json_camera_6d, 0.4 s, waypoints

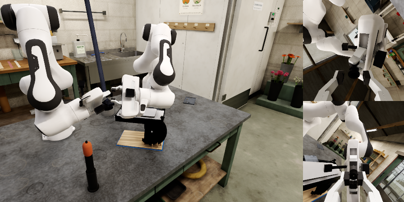R -195 -28 788, 76 -48 44, 32 -32 -89, 14. L -166 -28 798, -95 -9 -31, 2 95 -33, 37. Camera 649, 2 -91 -41
{"right": {"position": [-0.195, -0.028, 0.788], "rotation": [-0.571, -0.816, 0.087, 0.316, -0.316, -0.895], "gripper": 0.014}, "left": {"position": [-0.166, -0.028, 0.798], "rotation": [-0.319, 0.313, 0.894, 0.016, 0.945, -0.325], "gripper": 0.037}}

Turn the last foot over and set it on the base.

{"right": {"position": [-0.195, -0.028, 0.788], "rotation": [-0.572, -0.816, 0.086, 0.316, -0.316, -0.895], "gripper": 0.008}, "left": {"position": [-0.166, -0.027, 0.799], "rotation": [-0.319, 0.313, 0.894, 0.016, 0.945, -0.325], "gripper": 0.021}}
